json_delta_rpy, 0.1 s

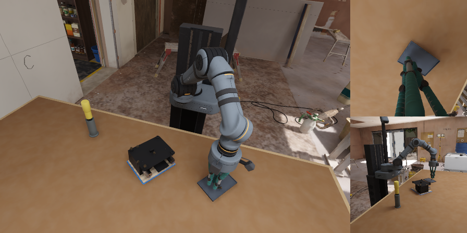R 561 213 58, 1 -1 -100, -79 -61 0, 14. Base. Camera 998 124 704, -76 -16 -63, -26 96 8

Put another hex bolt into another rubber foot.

{"arm": {"position": {"x": -6.3, "y": -11.7, "z": 14.5}, "rotation": {"roll": -3.4, "pitch": -0.2, "yaw": -0.1}, "grip": 0.08}}
